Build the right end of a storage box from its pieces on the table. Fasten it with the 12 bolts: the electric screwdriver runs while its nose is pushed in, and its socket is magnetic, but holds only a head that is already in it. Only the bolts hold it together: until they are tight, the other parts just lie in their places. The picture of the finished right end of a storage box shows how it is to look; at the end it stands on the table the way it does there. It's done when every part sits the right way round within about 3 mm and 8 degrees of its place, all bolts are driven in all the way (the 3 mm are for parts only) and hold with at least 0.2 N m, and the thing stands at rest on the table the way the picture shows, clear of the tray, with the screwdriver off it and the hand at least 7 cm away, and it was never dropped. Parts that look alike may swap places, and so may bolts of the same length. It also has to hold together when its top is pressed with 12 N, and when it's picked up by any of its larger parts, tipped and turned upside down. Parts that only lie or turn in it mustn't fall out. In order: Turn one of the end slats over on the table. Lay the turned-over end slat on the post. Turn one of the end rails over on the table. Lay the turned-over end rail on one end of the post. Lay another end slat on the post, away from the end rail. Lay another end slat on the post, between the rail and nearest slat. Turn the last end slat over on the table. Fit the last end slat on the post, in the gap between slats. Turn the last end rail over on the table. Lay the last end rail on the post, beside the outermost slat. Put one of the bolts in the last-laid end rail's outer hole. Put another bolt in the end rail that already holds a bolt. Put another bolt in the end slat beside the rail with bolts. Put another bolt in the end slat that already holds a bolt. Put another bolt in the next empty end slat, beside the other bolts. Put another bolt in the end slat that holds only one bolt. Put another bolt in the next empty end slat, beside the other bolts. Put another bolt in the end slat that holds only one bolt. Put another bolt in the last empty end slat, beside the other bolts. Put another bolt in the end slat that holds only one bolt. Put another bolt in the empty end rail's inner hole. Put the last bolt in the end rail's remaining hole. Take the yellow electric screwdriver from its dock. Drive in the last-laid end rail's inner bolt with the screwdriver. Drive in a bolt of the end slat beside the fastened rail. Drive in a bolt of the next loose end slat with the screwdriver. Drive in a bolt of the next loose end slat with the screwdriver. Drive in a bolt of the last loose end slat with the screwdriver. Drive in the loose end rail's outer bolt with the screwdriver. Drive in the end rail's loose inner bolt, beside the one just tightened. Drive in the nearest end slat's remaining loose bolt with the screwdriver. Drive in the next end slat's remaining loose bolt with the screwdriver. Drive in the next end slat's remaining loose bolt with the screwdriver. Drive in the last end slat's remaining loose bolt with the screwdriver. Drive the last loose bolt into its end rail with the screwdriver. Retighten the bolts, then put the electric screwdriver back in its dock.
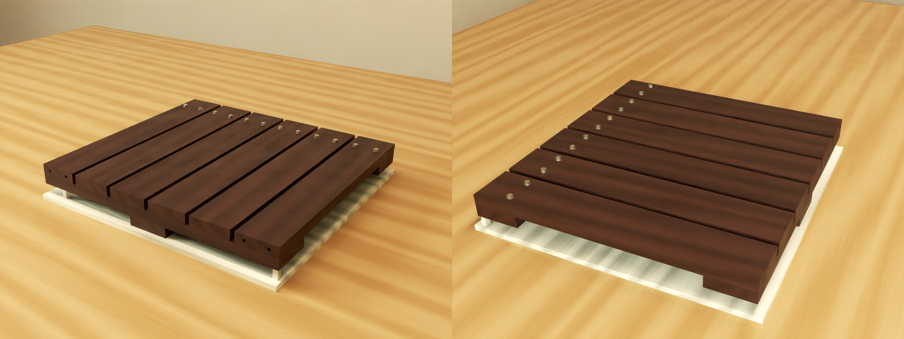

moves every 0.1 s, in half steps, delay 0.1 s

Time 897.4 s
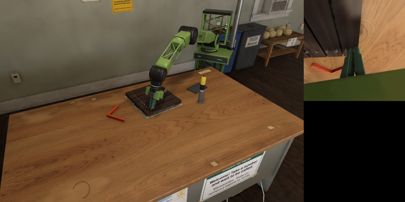C534 R497712529482597481575501434005e563621638

hold
hold
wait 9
R500498500
R500496500
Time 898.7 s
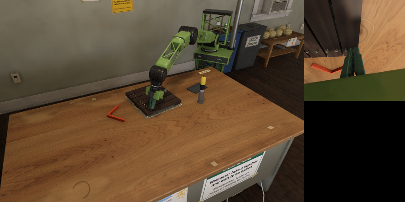C534 R497712529482597481575501434005e563621638

R499496498
hold
R499504498
hold
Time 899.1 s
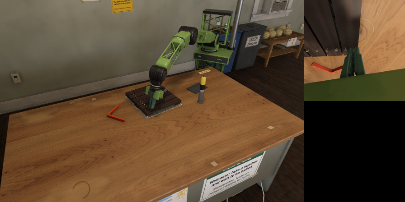C534 R497711528482597481575501434005e563622638

R500504500
R500504500
R500506500
hold
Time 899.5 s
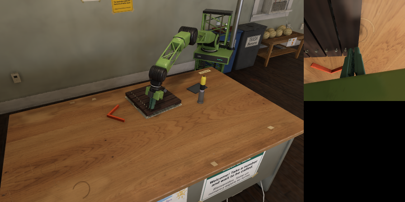C534 R497712528482597481575501434005e562622638

hold
hold
hold
R500506500
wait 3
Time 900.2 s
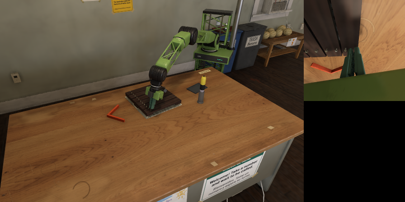C534 R497712528482597481575501434005e562622638

hold
hold
R500504500
R500500500
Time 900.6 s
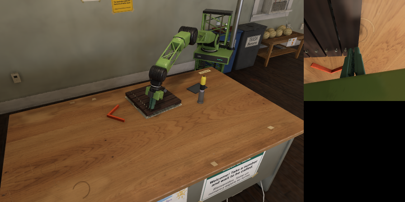C534 R497712528482597481575501434005e562622638

R500498500
hold
R502500499
R502502499
R500504500
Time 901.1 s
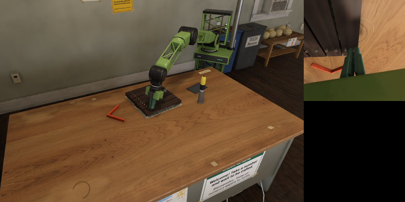C534 R497711528482597481575501434005e563622638

R500504500
R500506500
R502508499
hold
hold
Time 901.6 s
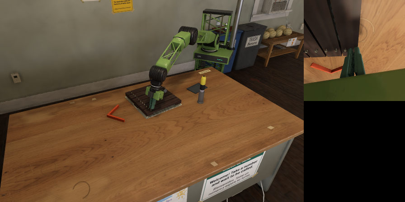C534 R497712528482597481575501434005e563622638

hold
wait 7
R500506500
R500502500
R498500501
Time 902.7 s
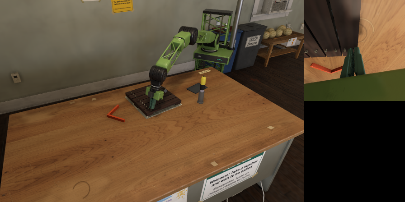C534 R497712528482597481575501434005e563622638

hold
hold
hold
R501502502
R501504502
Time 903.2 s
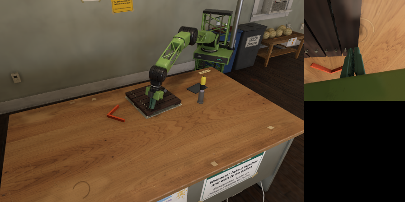C534 R497712528482597481575501434005e563622638

R500506500
R500508500
hold
hold
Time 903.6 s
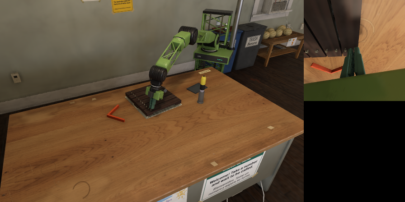C534 R497712528482597481575501434005e563622638

hold
hold
hold
hold
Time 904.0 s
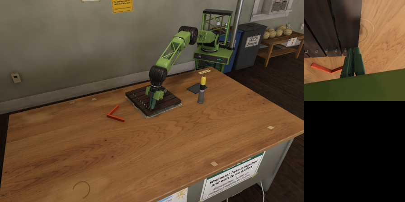C534 R497712528482597481575501434005e563621638

hold
hold
hold
hold
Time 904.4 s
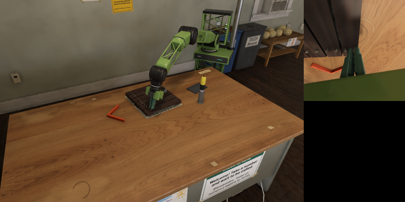C534 R497712528482597481575501434005e563621638

R500506500
R500502500
R499500498
hold
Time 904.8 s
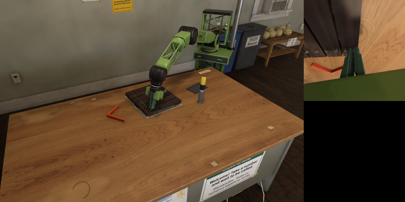C534 R497712528482597481575501434005e563622638

R499500498
hold
R499504498
R500504500
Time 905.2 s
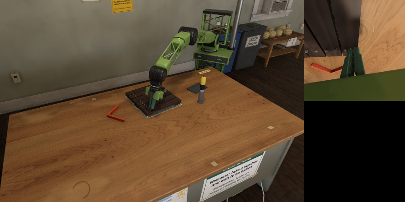C534 R497712528482597482575501434005e562622638

R500506500
R500504500
hold
hold
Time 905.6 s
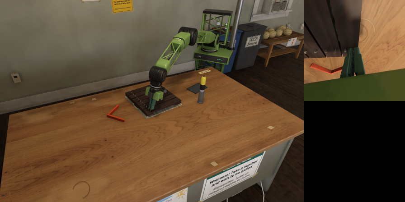C534 R496713528482597482575501434005e562623638

hold
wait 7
R502502499
hold
R502504499
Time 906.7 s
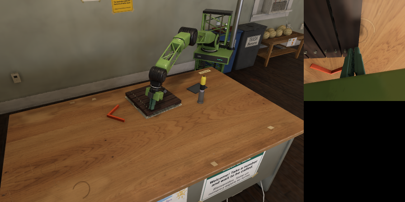C534 R497713528482597482575501433005e562623638

R502506499
R502506499
R500504500
R500506500
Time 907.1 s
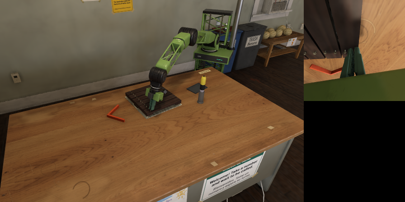C534 R497714528482597482575501433005e562623637

R500508500
R500506500
R500504500
R500506500
R500508500
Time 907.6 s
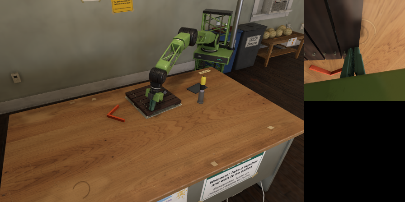C534 R497715528482597481575501434005e562624637

R500500500
hold
hold
hold
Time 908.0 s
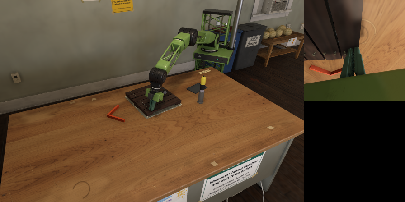C534 R497715528482597481575501434005e562624637

hold
hold
hold
hold
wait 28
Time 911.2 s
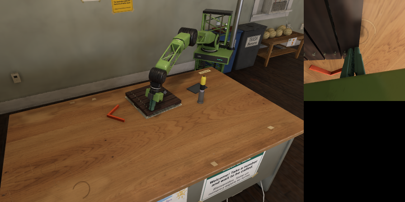C534 R496715528482597481575501434005e562624637

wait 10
R500502500500500500514
R500502500500500500507
hold
hold
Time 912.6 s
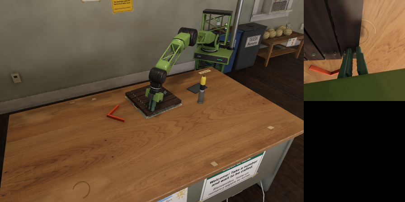C534 R496715528482597481575501434017e562624637

R500488500
R501466502
R514448510500492497507
R537440525502476496500
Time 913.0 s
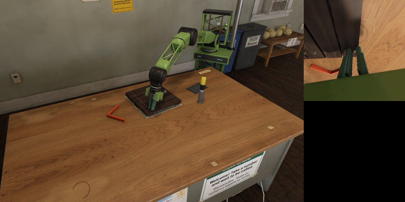C534 R497712528482597481575501434013e562622638

R559444539505460497517
R579450549508450497500
R587462554509446496526
R586464556509444496500
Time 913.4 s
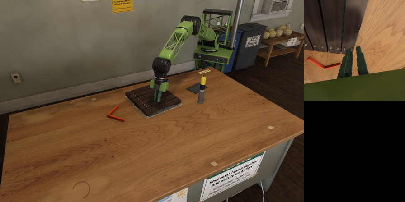C534 R509700536490598481590501456013e568602644

R585462558509444496524
R587460561510444497500
R589462560510444500508
R589464557510444500500
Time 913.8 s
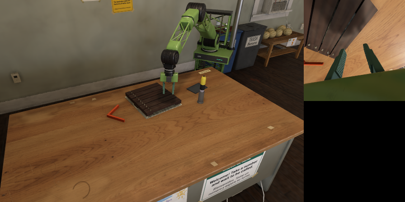C534 R527692548499599485600501497049e576582652

R586466556510442500509
R583464559511442502500
R584464560510444503509
R585464562510444503500
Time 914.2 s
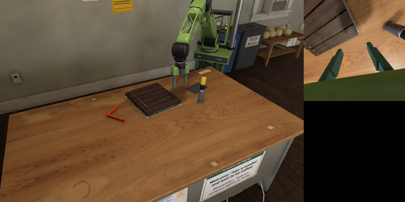C534 R546684561502600491592501540068e587566659

R584466560510446503507
R577468553508448504500
R563472544506454505503
R548478533505466504500
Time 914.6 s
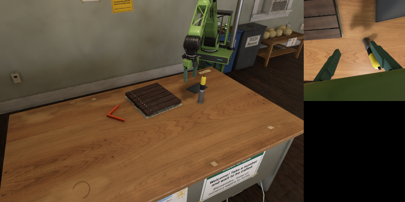C534 R564676574501600498568501573086e599553667

R529488521504480502500
hold
R501500502
hold
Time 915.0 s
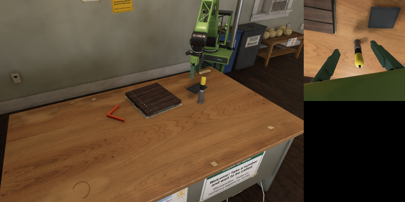C534 R571673579499600500555501584090e604548671

hold
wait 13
R502502499500500500495
R511512492
R526524484500500500486
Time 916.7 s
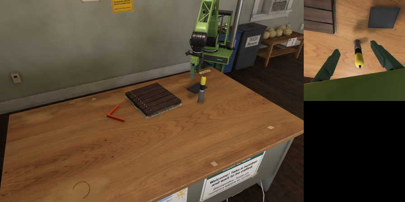C534 R571673578499600500555500584090e604548670

R537538476
R544546472500500500490
R544550472
R538548478500498500490
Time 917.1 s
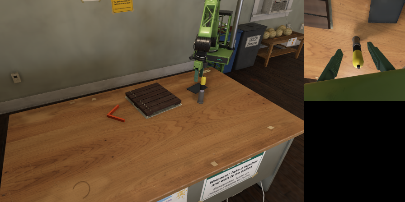C534 R579681574499600500555500584064e607553665

R526540484
R513536491500500500497
R507528495
R505516497
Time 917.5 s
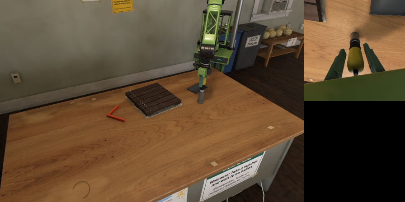C534 R585690570499600501554500584051e610558659

R502508496
hold
R500500500
hold
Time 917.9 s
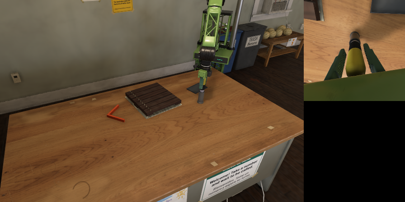C534 R585693569499600500554500584050e610559658

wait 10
R500500500500500500460
R500500500500500500460
R500500500500500500460
R500500500500500500466
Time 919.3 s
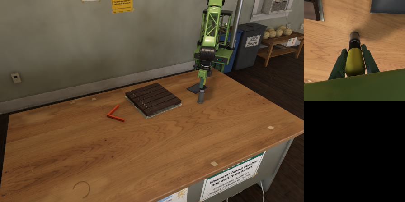C534 R585693569499600500554500584034e610559658

hold
R499484498
R499460498
R500432500
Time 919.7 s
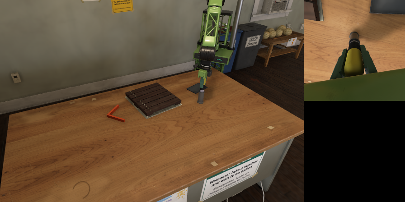C534 R585692569499600501554500584033e610559658

R502408499
R500400500
R497400500
R497418500
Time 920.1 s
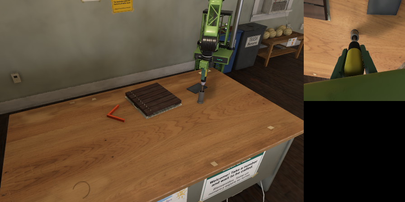C534 R585674569499600500554500584033e612551665

R499442498
R500468497
hold
hold
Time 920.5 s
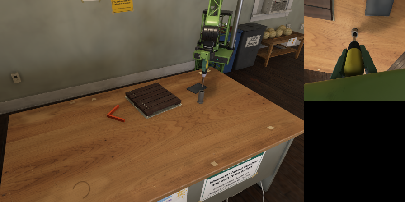C534 R585661569499600500555500584033e613547669

hold
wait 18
B501499500
B508494500
B521484500
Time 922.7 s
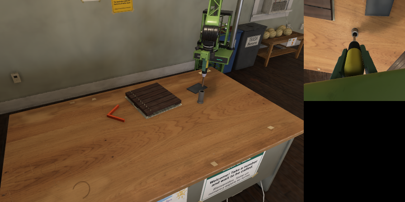C534 R585660569499600500555500584033e613547669

R497500500 B532475500
B538471500
B536472501
B529477501
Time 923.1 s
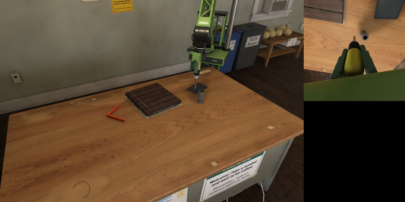C534 R569661561499600500554500584033e599547662

B517487500
hold
R504496502498500501500
R501496502
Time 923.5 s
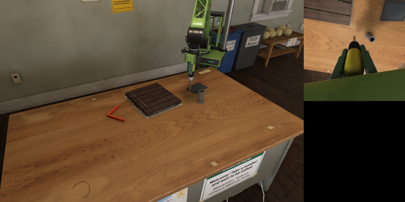C534 R562661557499600500554500584033e589547657

hold
hold
hold
hold
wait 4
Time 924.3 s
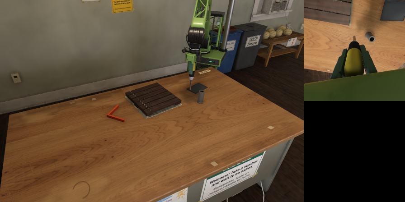C534 R562660557499600500554501584033e590547658

R490498503500506500500
R467500506500518500500
R440504513500532500500
R419508521500544500500
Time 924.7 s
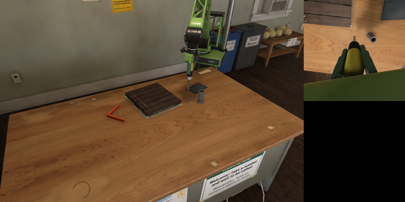C534 R557661558499600500562501578033e588547658

R407510524500550500500
R401510526500554500500
R398510526500556500500
R399508523498556501500
